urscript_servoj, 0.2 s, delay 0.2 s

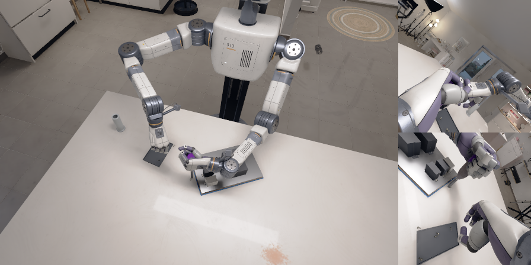R joints 80 51 -85 97 73 -63 4, 590 -230 890, -5 -23 -97, 74 65 -19, 4, tips 18 33 106, 18 61 108, 6 43 74, -10 40 66, -21 39 59. L joints 44 -1 -27 54 115 -60 -7, 612 -123 972, -49 -87 4, -86 47 -20, 0, tips 38 -65 102, 20 -36 71, 5 -34 71, -9 -29 69, -21 -28 69. Torso joints 652. Base. Camera 1045 81 1784, -54 -16 -83, -30 95 2
servoj([1.3939, 0.8954, -1.4809, 1.6991, 1.2787, -1.0938, 0.0667]) # right
rq_move(245) # right
set_thumb([0.018, 0.033, 0.106]) # right
set_index([0.018, 0.061, 0.108]) # right
set_middle([0.006, 0.043, 0.074]) # right
set_ring([-0.010, 0.040, 0.066]) # right
set_little([-0.021, 0.039, 0.059]) # right
servoj([0.7718, -0.0190, -0.4691, 0.9403, 2.0106, -1.0439, -0.1278]) # left
rq_move(255) # left
set_thumb([0.038, -0.065, 0.102]) # left
set_index([0.020, -0.036, 0.071]) # left
set_middle([0.005, -0.034, 0.071]) # left
set_ring([-0.009, -0.029, 0.069]) # left
set_little([-0.021, -0.028, 0.069]) # left
set_torso([0.652])
set_base([0.000, 0.000, 0.0000])

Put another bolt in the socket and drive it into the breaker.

servoj([1.3942, 0.8960, -1.4811, 1.7007, 1.2780, -1.0943, 0.0678]) # right
rq_move(246) # right
set_thumb([0.018, 0.033, 0.107]) # right
set_index([0.018, 0.062, 0.108]) # right
servoj([0.7916, -0.0173, -0.4631, 0.9107, 2.0131, -1.0587, -0.1373]) # left
set_thumb([0.035, -0.070, 0.099]) # left
set_index([0.021, -0.043, 0.055]) # left
set_middle([0.005, -0.042, 0.054]) # left
set_ring([-0.011, -0.042, 0.047]) # left
set_little([-0.023, -0.040, 0.044]) # left
set_base([0.000, 0.000, 0.0001])
